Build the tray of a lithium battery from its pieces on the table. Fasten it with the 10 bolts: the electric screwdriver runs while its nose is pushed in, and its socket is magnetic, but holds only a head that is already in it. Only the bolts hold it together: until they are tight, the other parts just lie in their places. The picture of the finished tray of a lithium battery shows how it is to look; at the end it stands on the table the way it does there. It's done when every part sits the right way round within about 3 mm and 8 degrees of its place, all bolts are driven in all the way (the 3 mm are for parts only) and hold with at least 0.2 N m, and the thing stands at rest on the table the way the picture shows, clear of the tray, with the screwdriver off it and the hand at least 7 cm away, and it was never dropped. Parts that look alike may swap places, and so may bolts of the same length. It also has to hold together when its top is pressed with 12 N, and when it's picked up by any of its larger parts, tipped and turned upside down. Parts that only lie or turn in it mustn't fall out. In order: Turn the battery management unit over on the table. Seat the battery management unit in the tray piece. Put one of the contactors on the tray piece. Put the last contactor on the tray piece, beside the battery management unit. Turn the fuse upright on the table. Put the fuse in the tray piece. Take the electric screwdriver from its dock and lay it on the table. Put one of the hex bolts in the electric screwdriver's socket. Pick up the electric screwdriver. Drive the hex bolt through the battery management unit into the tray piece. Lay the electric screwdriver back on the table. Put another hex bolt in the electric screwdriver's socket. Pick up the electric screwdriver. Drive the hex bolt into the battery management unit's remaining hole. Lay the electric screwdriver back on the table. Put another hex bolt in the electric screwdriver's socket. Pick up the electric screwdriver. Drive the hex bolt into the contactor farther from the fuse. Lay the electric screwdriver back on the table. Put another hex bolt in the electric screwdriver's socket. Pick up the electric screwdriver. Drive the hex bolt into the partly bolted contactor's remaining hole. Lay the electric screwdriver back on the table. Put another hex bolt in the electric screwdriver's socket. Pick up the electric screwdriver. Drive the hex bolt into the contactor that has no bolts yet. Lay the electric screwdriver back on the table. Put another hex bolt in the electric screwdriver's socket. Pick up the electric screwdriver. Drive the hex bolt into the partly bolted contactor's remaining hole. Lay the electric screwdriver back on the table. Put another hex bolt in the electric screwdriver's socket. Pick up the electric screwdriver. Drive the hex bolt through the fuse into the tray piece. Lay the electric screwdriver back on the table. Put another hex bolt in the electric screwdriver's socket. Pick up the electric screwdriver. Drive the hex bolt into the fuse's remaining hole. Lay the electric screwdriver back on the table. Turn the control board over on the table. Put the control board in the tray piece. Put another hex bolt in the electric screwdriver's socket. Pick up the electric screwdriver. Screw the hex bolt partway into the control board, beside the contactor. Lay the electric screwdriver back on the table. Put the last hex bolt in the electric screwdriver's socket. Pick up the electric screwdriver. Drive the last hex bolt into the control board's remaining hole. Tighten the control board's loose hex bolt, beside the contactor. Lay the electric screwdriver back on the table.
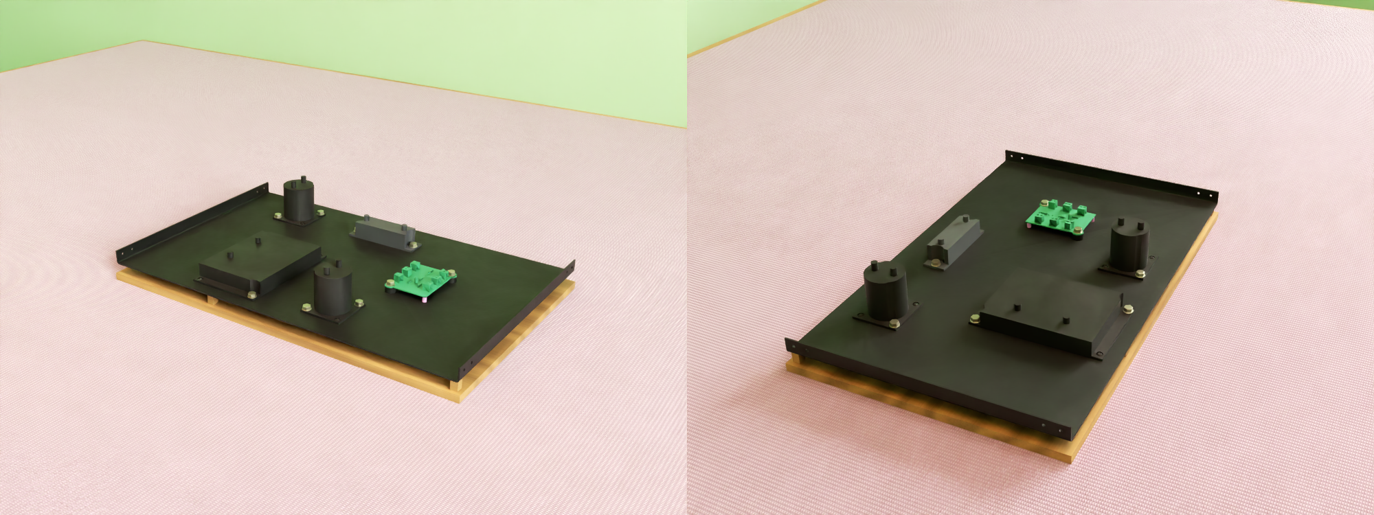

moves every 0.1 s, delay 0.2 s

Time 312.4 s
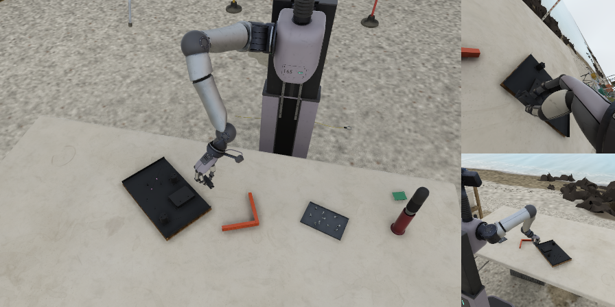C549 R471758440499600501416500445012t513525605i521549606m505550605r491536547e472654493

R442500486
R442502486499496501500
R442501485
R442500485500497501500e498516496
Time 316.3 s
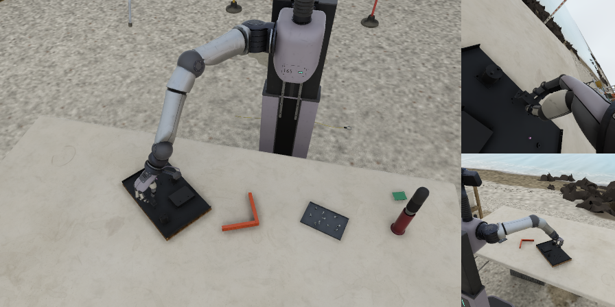C549 R424768429499600501420500440012t513525605i521549606m505550605r491536547e469675491

hold
hold
hold
hold
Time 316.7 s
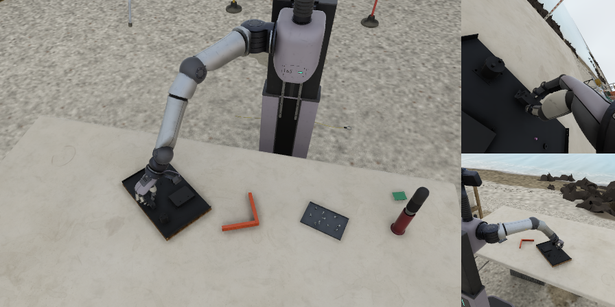C549 R424771429498600501419499441012t513525605i521549606m505550605r491536547e470677490

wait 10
R501499501
R501502501
R502504501t503519493
R502504501
Ri497488496
hold
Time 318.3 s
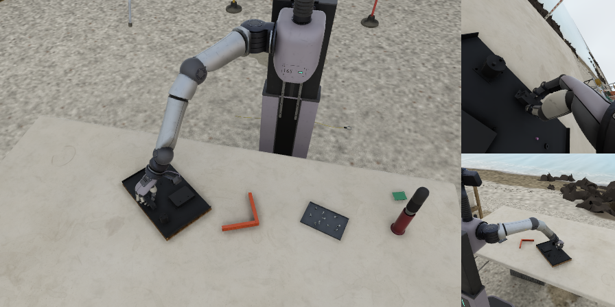C549 R424772429498600501419499442012t513525605i521549606m505550605r491536547e470678490

Rt502519493
hold
hold
hold
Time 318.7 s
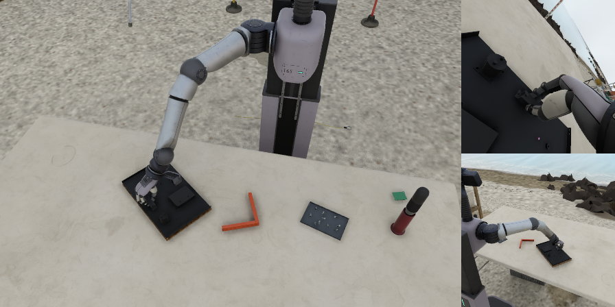C549 R424773429498600501419499441012t513525604i520549606m505550605r491536547e470678490

hold
R501500500m500493497
R501501500
R501503500
hold
R501502501
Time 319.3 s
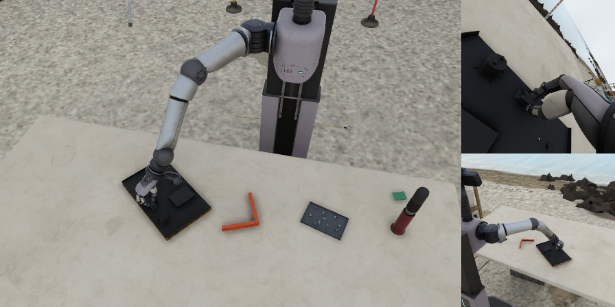C549 R424773429498600501419499441012t513525604i520549606m506550605r491536547e470678490

R501502501
R502503501
R501498500
hold
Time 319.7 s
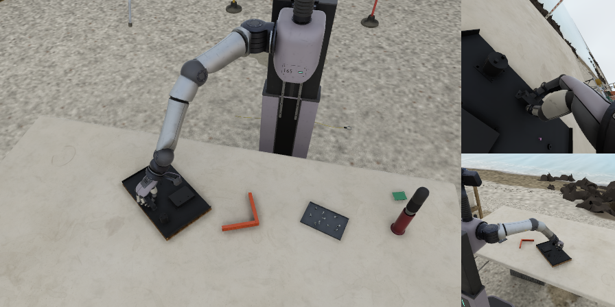C549 R424774429498600501419499441012t513525604i520549606m506550605r491536547e470680490

hold
hold
hold
hold
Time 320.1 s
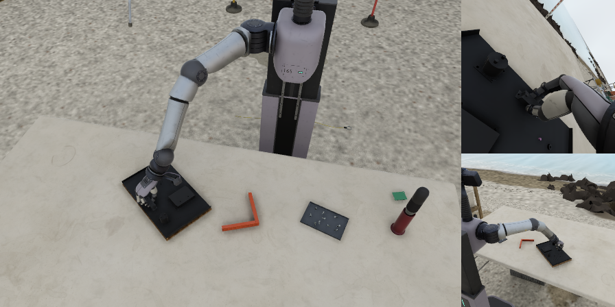C549 R424774429498600501419499441012t512525604i520549606m506550606r491536547e470679490

hold
hold
R501500500
R502501500500499500500
R502500500500498500500
